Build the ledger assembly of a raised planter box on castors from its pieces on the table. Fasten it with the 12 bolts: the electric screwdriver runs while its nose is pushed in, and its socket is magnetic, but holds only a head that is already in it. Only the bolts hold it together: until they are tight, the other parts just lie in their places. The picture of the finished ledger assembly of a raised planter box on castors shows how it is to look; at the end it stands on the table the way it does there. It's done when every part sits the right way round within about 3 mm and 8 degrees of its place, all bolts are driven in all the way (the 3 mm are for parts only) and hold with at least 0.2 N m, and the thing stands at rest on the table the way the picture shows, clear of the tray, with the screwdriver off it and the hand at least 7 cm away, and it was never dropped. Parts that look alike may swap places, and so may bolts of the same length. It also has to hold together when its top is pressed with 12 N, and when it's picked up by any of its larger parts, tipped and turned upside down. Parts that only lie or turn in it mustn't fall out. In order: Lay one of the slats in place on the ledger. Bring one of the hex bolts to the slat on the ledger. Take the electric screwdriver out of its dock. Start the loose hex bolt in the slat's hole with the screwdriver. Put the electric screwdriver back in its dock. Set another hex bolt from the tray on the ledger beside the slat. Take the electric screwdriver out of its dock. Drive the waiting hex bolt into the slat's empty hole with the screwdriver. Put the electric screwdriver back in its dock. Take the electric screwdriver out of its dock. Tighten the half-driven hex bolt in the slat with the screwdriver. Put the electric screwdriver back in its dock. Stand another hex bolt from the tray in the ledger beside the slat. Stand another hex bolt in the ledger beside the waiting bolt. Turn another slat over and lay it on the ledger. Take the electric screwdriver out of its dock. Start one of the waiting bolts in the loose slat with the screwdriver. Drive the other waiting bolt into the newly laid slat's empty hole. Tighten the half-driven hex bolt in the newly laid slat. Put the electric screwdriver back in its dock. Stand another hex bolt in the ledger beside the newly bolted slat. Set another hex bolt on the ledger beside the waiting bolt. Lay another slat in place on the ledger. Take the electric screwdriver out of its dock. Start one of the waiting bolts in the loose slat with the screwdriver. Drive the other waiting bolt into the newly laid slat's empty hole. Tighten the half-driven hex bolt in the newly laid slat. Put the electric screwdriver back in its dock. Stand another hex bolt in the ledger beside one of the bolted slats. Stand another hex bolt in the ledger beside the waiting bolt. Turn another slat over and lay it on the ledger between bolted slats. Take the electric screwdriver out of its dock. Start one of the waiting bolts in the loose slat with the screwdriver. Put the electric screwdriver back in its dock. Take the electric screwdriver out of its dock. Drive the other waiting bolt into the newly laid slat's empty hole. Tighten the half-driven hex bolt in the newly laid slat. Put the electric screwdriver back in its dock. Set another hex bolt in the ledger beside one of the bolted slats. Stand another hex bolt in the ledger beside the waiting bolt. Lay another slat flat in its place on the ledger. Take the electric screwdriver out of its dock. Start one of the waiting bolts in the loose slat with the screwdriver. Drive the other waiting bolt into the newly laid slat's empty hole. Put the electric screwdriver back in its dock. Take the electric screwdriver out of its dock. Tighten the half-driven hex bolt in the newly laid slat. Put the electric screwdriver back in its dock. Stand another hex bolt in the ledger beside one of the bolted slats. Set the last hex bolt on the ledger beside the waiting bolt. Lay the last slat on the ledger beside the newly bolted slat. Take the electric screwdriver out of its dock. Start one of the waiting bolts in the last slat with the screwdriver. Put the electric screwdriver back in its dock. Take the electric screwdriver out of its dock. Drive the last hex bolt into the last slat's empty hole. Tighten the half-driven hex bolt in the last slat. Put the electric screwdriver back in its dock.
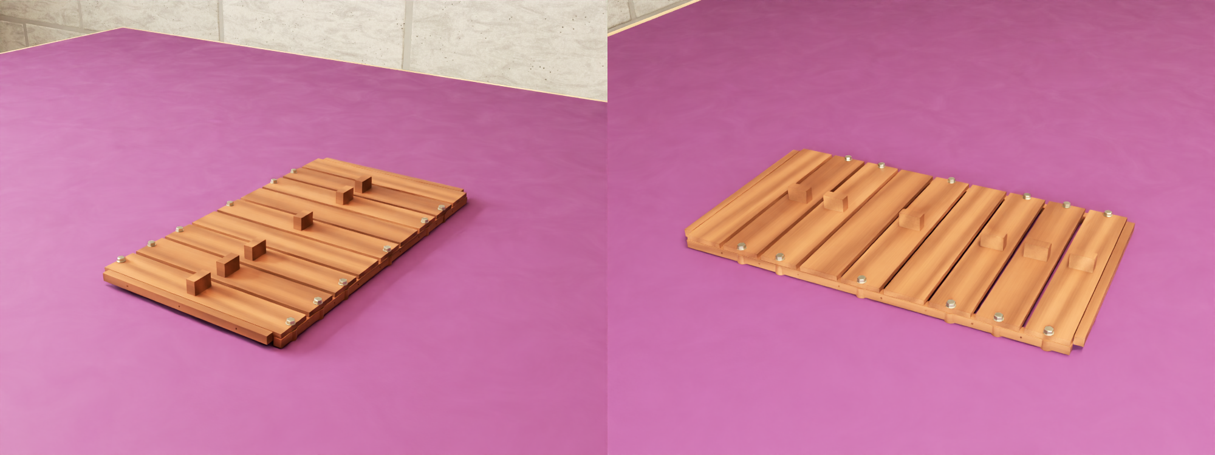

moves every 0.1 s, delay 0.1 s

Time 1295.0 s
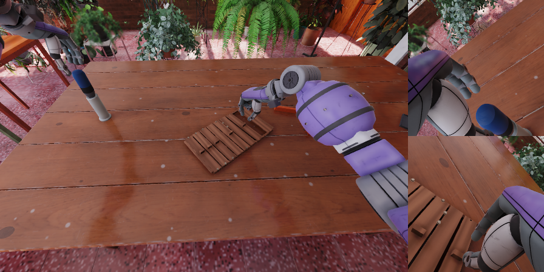C550 R542598365498600503437497578009t515530624i515564625m507544574r490540566e584560277 L399559379498600500504500400057t515489624i521418626m504418625r488417622e395539287 E513550

L500529500t500497500i500501500r500502500
L500529501t501492500i500504500m500502500
L500526501t501487499i500507500m500504500
L499522501t500501500i500501500m500501500
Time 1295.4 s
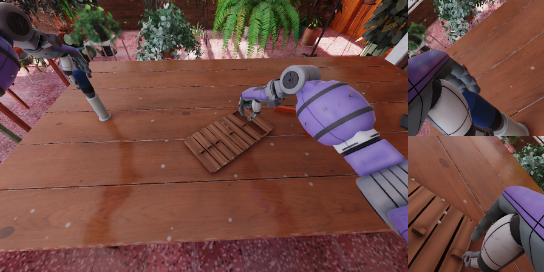C550 R542597365498600503437497578009t515530624i515564625m507544574r490540566e584560277 L399570379496600500504500400052t515486624i521419626m504419625r488418622e394543284 E513550

L499514500
L499506500t499508501
Lt500503500
L500500500
